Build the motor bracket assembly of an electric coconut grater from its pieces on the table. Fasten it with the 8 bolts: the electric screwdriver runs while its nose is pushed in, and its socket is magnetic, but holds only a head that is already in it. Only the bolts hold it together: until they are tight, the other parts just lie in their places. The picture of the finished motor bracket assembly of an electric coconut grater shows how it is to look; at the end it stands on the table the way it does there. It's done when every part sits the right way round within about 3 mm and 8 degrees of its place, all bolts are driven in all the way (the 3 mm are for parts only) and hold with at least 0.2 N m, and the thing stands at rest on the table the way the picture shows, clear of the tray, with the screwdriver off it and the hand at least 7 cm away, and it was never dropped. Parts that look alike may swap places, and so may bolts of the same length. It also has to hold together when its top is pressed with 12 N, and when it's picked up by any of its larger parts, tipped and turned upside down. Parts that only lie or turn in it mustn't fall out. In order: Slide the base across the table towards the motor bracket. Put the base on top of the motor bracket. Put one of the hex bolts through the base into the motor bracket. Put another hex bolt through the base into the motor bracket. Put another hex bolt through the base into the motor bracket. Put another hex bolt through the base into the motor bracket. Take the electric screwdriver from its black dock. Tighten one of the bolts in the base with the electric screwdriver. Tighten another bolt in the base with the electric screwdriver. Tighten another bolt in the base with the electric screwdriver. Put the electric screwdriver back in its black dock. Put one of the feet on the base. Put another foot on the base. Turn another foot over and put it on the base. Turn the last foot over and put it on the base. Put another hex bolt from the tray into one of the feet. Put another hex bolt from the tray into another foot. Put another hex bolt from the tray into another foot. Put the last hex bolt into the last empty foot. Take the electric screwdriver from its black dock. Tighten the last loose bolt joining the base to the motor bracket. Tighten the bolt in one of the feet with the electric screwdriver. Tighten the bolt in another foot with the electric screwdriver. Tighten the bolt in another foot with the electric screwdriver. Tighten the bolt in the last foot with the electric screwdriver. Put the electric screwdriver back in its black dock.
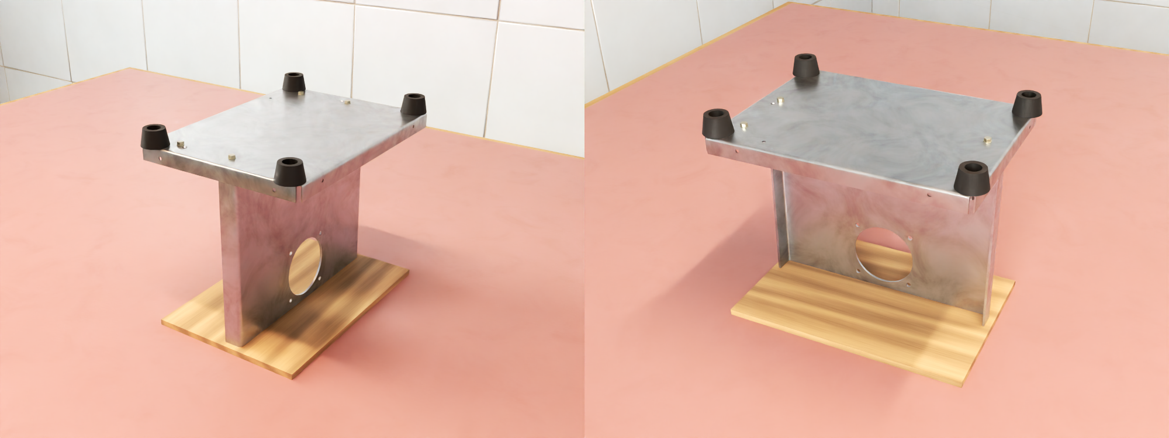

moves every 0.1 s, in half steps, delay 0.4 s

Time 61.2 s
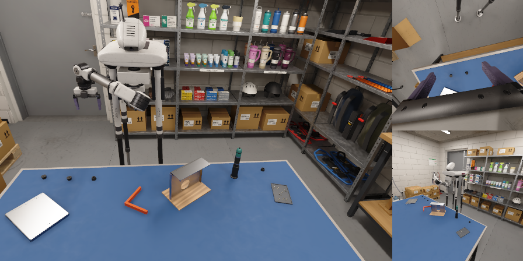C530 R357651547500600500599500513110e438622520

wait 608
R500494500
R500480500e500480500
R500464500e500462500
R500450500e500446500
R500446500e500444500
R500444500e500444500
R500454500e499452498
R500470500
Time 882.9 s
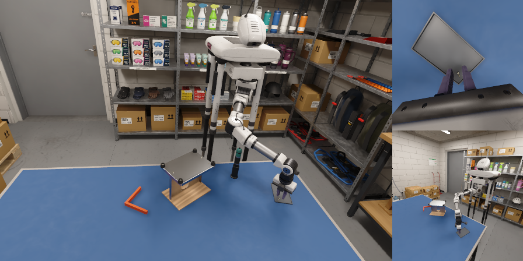C530 R638733471510599510572500430021e568653526

R500510500
R500510500
R500510500
R500510500
hold
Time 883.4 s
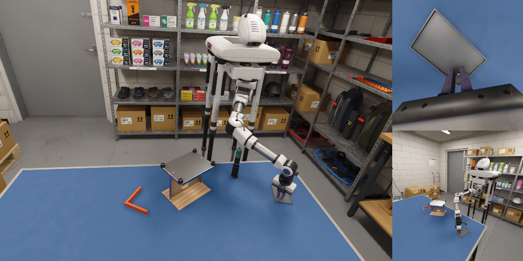C530 R638735472509599511574501432012e569654526

R500498500
hold
hold
hold
hold
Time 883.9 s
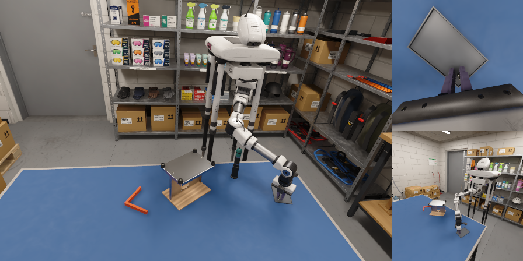C530 R638736472509599511574501432012e569655526

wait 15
R499498498
hold
R500500500
hold
R500504500
hold
R500502500500500500487
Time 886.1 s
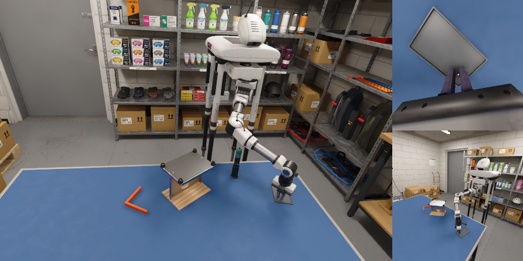C530 R638736471509599511574501432012e569655526

hold
hold
hold
hold
R500502500
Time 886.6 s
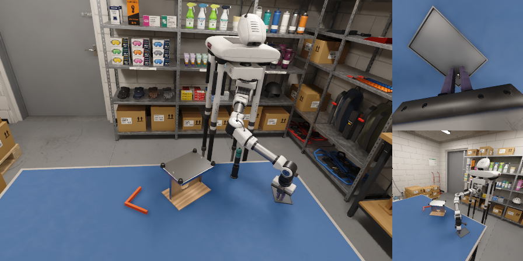C530 R638736471509599511574501432012e569655526

hold
hold
R500504500
hold
hold
R500502500
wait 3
Re500482496
hold
hold
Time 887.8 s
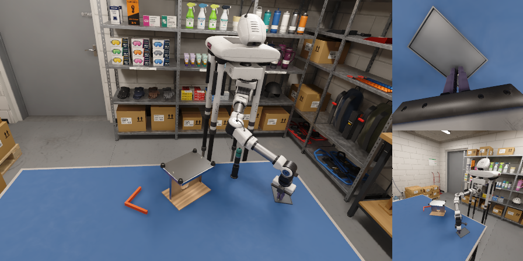C530 R638736471509599511574501432006e569655526

R500502500500500500500
hold
hold
hold
hold
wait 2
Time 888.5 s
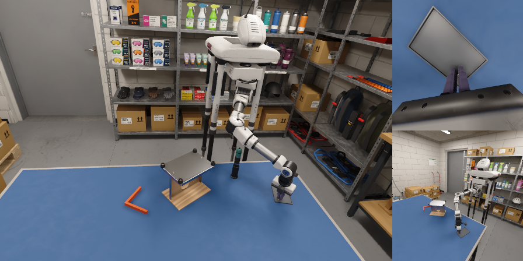C530 R638736471509599511574501432006e569652525

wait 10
Re500510504
Re498532510
Re496552515
Re498562519
Re503564521
Re507562521
R500494500
R501482502e501512506
R499474498501508502500
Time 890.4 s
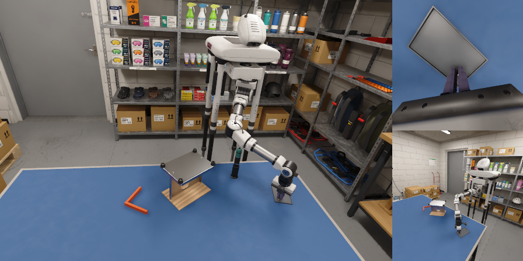C530 R638736471509599511574501432006e569664529

R495474498501520502500
R485474496502534504500
R475470498504544505500
R460466499504556505500
R445462499504564505500
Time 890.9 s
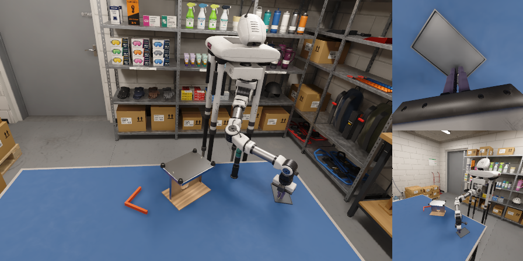C530 R638733471509599511571501430006e569668530

R431458499500572504500
R427454499493574503500e433504536
R422454499484572499500
R419454500478570495500
R416454499473570490500
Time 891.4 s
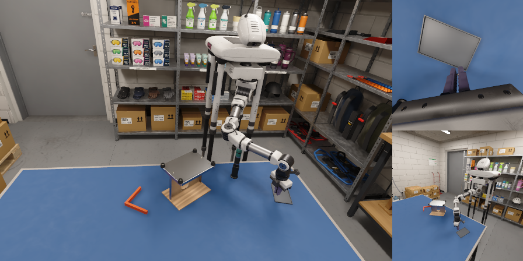C530 R628724471510599509533505406006e560666533

R418452499472568487500
R416450499467566482500e432538587
R411446504466562478500
R409446507463560473500
R408448510461558469500
